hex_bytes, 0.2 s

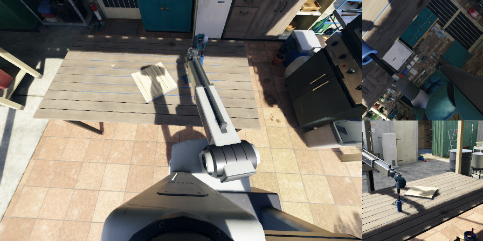R 183 647 910, 87 1 50, -50 0 87, 27, tips 16 25 122, 21 68 122, 4 67 123, -13 66 120, -28 66 108. Base. Camera 884, 0 93 36, 100 0 0

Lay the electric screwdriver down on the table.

6A680E7FE800800800DF8800800800800800800800800800800800800800800800800800800
